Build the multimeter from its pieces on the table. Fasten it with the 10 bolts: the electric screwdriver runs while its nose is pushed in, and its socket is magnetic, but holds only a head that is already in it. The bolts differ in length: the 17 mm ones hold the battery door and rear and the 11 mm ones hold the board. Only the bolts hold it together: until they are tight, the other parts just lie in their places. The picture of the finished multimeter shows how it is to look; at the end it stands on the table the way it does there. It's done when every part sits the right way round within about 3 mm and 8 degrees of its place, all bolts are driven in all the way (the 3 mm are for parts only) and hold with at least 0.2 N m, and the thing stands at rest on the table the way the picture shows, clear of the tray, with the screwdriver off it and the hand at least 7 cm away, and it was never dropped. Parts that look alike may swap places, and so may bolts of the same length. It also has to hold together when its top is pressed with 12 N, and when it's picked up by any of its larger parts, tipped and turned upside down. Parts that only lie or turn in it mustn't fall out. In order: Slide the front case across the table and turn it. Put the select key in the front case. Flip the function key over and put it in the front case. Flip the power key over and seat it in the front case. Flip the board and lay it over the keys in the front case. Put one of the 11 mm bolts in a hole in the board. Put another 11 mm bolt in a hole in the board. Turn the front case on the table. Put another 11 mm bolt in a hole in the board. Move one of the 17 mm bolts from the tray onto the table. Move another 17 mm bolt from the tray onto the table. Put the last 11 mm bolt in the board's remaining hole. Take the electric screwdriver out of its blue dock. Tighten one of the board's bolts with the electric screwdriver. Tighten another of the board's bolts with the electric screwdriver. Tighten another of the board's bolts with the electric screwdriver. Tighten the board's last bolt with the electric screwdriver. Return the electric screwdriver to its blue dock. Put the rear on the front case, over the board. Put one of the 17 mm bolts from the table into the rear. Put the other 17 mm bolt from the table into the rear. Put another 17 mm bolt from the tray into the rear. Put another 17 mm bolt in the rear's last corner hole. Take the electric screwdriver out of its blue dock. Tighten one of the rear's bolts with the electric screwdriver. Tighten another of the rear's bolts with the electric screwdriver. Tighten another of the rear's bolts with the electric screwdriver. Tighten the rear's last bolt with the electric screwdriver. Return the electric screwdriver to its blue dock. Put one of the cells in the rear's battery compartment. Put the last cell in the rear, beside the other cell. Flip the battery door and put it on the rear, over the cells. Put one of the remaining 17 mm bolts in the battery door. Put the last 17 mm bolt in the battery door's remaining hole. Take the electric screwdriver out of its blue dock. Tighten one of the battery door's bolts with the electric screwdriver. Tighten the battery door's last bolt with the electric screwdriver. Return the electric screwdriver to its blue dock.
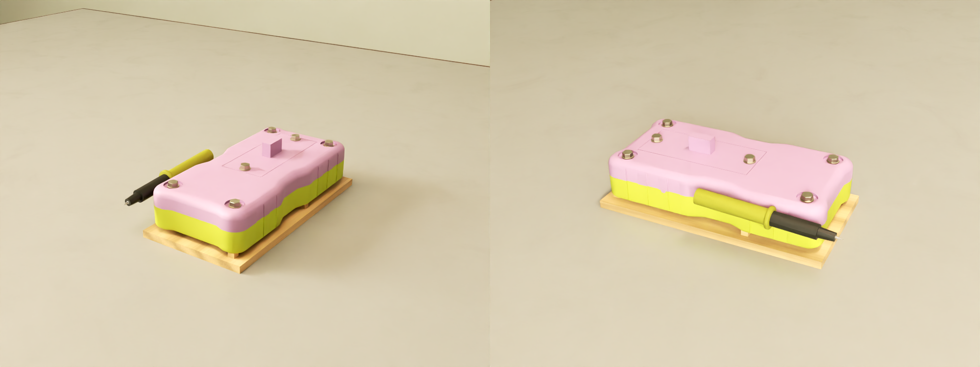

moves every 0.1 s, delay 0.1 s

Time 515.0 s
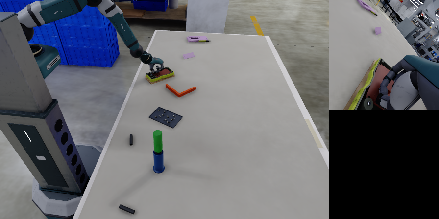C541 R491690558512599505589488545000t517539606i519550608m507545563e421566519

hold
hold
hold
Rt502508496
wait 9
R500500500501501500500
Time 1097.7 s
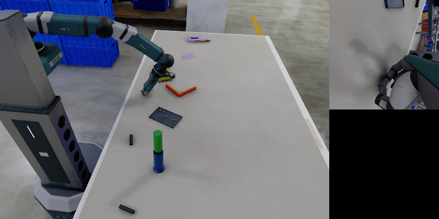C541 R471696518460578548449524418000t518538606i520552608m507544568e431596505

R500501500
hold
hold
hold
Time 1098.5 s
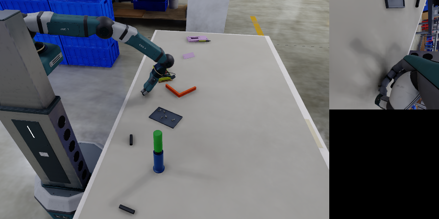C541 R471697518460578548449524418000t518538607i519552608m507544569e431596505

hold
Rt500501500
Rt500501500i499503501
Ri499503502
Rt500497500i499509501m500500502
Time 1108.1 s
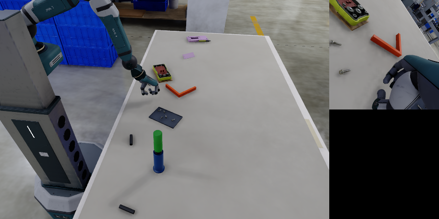C541 R480691497490599491598511516008t518531606i518564608m507544574e425553494

R515496452505518496500
R515497450505518496500
R514497450505518496500
R514497448505518496500
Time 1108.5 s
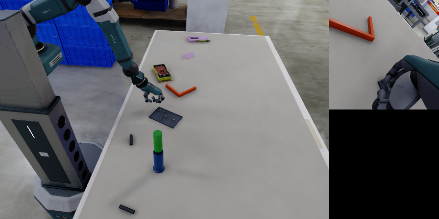C541 R486689478494600500599506490008t518531606i518564608m507544574e425554483

R515497447504518495500
R514497451504516495500
R512497459503513496500
R507498473502509497500
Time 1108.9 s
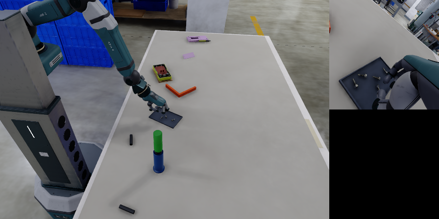C541 R492688459502600508594501466008t518531606i518564608m507544574e425556472

R503499487
hold
hold
hold
hold
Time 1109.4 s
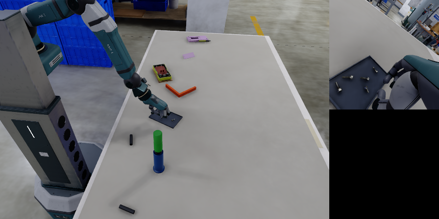C541 R494688454504600509592500461008t518531606i518564608m507544574e424558468

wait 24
R500501500501501500500
R500505503503504498500t500501499i500497499
R501509505506508495500t500505497i501494497m500500497
R502512508508511493500t501510496i502490495
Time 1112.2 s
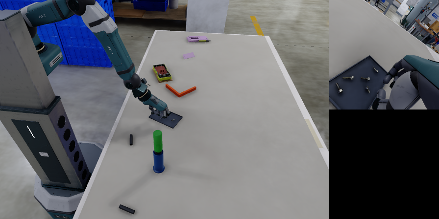C541 R494688454505599510591499459007t518531606i518563607m507544574e424558468

R502513509510512492500t501510496i502490496m500500497
R501516507508510494500t500504499i500496499m500500497
R500516504505506496500t499494504i498507505m500499503
R500511502503503498500
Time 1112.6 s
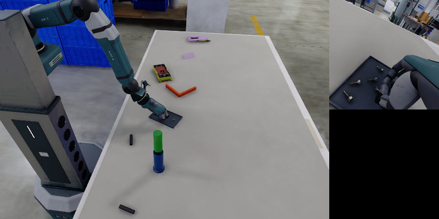C541 R495695458518596521583497444000t518540603i519553604m507544569e427564469

Ri499506503
R500500500500500500500m499501502
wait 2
R500501500
R499503500
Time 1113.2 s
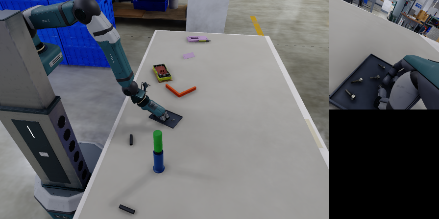C541 R495697458519596522582497443004t518534606i518561608m506544574e427566469

R499504500
hold
hold
hold
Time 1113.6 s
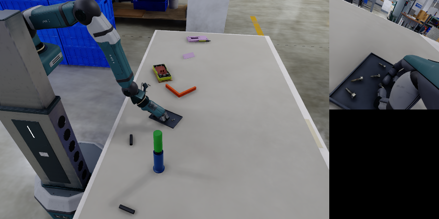C541 R495698458519596522582497443004t518534606i518561608m506544575e428567469

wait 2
Rt500503500i500496500
Rt500505500i501495500
Ri501495500
Ri501494499
Ri500495499
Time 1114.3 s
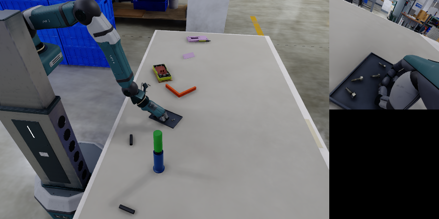C541 R495698458519596522582497443000t518538606i519556608m506544575e428567469

Ri500496500
Rt500497500i500499500
Rt500500499i500498499m500500499
Rt500502499i500497498m500500497
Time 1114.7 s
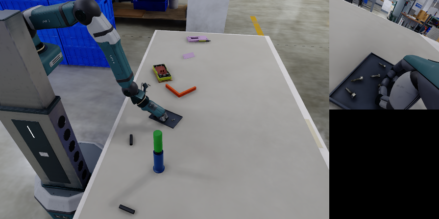C541 R495698458519596522582497443000t518538606i519553608m506544574e428567469

Rt500503499i501496498
Rm500500497
Rt500504499i501496498m500500497
Rt500505498i500495497m500500497
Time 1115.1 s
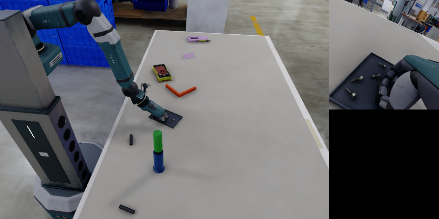C541 R495698458519596522582497443000t518538606i520552608m506544571e428567469

Ri501495497m500500497
R500499500i501494497m500500497
R500495500m500500497
R500490500m500500497
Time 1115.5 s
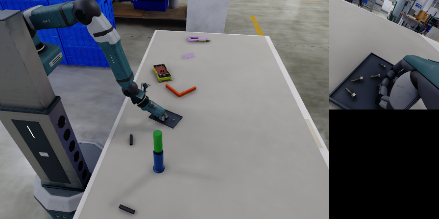C541 R495698458519596522582497443000t518538606i519552608m506544567e428567469

R500486500m500500497
R500487500t501505497m500501498
R500492500m500501498
hold
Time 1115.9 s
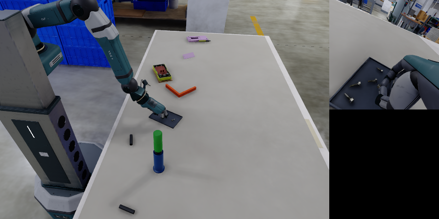C541 R495693458519596522582497443000t518538606i519551608m506544564e426563469

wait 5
Rt501505498
R500491501499499500500t501504498i501496497
R498480503498497501500
R496480508495493502500t501503499i501497498m500500501
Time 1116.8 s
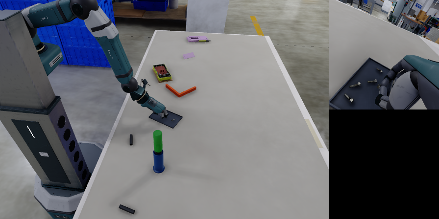C541 R495691458519596522582496443000t518538606i519551608m506545563e426561469

R493490513493488503500t500503499
R492498517491486504500m500500502
R491499518490485504500t500502499
R491499517490484504500m500500502
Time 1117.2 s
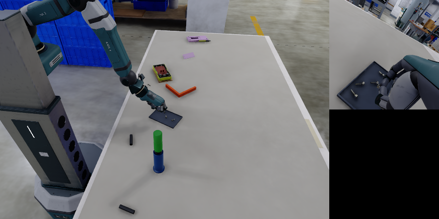C541 R492686463513598515590495456000t518538606i520552608m506545564e424555472

R491500517490484504500
R492500517491485504500i500498498
R491500517491485503500m500499501
R491500518491484503500
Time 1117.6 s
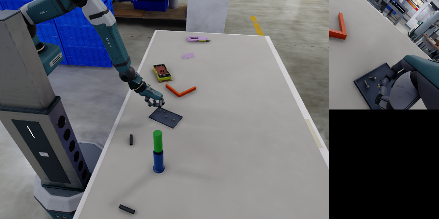C541 R488686469505600502598496478000t518538606i520552608m506545566e424553476

R491500518491484503500
R491500517491484503500
R491500517491484503500
R490500517491484503500m500500501
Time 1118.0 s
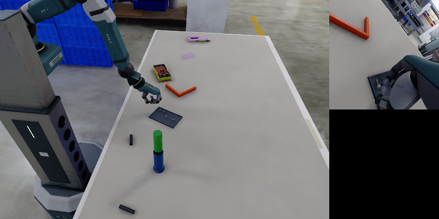C541 R484686475502599490600498502000t518538606i519552608m506544566e424551480

R490500517491484502500
R490500516491484502500
R490500516492484502500
R490500516492484502500
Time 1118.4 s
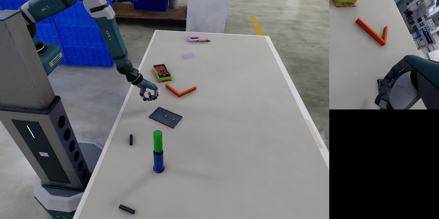C541 R481686481502598478598503522000t518538606i519552608m506544567e423549485

R491500517492484502500
R490500516492484502500
R490500516492484502500
R490500516492483502500
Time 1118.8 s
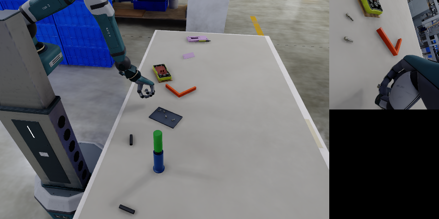C541 R477686487506594467590510543000t518538606i519552608m506544567e423548489

R490501516492483501500
R490501516492484501500
R490501516492484501500
R491507513494487501500
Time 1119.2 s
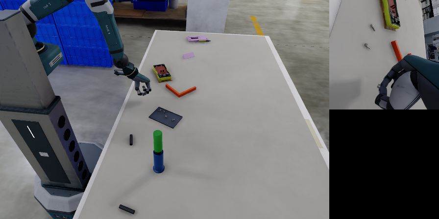C541 R473686494514589457575519563000t518538606i519552608m506544567e422547494

R494516508496491501500
R498516504
hold
R499501501
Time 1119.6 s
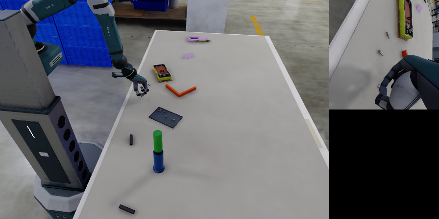C541 R470690497519586453566524571000t518538606i519552608m506544567e424551497

R499500501500499499500
hold
R500500500500500500500
R500501500
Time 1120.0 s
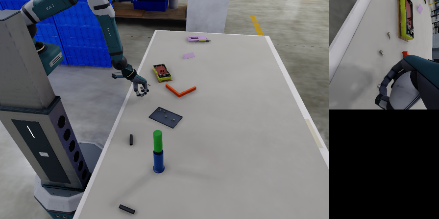C541 R470691497520586453565524572000t518538606i519552608m506544567e424551497

R500505500
R500509500
R501510500
R500508500
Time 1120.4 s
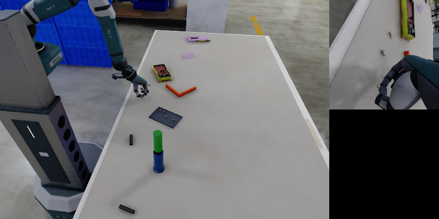C541 R470693497519586453566524572000t518538606i519552608m506544567e425553497

R500504500
hold
hold
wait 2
R500502500i500498499
